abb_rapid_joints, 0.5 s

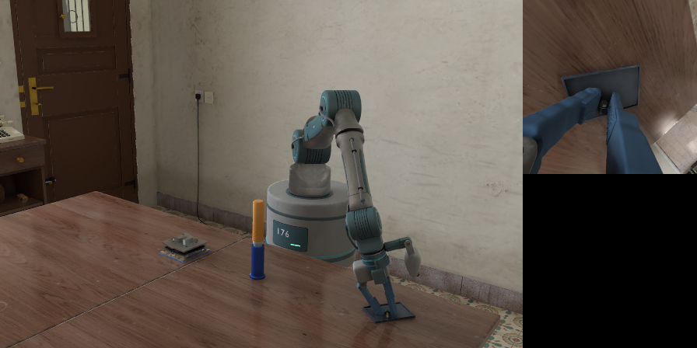R joints -42 56 81 29 41 -7, 470 507 776, -15 29 -95, -44 84 33, 17. Torso joints 142. Base. Camera 1752 979 1505, -79 -55 -27, -57 82 1
MoveAbsJ [-42.3,56.1,81.1,28.6,41.3,-6.7], vmax, fine, tool0;
g_MoveTo 16.5;
Set_torso [141.5];
Set_base [0.0,0.0,0.0];

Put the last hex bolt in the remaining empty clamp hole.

MoveAbsJ [-42.2,56.3,81.3,28.7,41.4,-9.3], vmax, fine, tool0;
g_MoveTo 13.6;
